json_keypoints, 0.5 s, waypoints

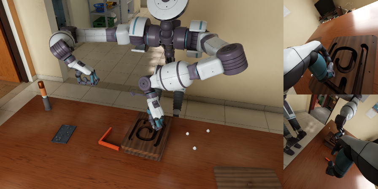R 542 -373 273, 0 0 -100, 0 100 0, 15, tips 24 33 133, 26 83 135, 9 54 92. L 602 40 102, 0 0 -100, -71 -71 0, 2, tips 24 -41 133, 27 -72 135, 9 -55 81. Base. Camera 1539 244 971, -79 -23 -56, -27 96 -2
{"right": {"points": [541.2, -373.6, 392.8, 541.5, -390.8, 272.8, 541.5, -355.8, 272.9], "thumb": [24.3, 33.3, 133.2], "index": [25.7, 83.3, 135.0], "middle": [8.7, 54.1, 92.4]}, "left": {"points": [601.9, 39.5, 221.9, 593.7, 31.9, 101.9, 609.6, 47.7, 101.9], "thumb": [24.3, -40.7, 133.4], "index": [27.2, -71.9, 135.5], "middle": [8.6, -55.2, 80.9]}, "base": [0.0, 0.0, 0.000]}

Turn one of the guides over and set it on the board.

{"right": {"points": [541.4, -373.6, 393.0, 541.7, -390.7, 273.0, 541.7, -355.8, 273.1], "thumb": [24.3, 32.8, 133.2], "index": [25.7, 83.4, 135.0], "middle": [8.7, 53.9, 92.1]}, "left": {"points": [601.9, 39.6, 217.3, 594.4, 32.7, 97.3, 608.9, 47.2, 97.3], "thumb": [25.3, -44.1, 131.6], "index": [27.2, -67.9, 134.5], "middle": [8.6, -55.3, 80.9]}, "base": [-0.1, 0.0, 0.000]}
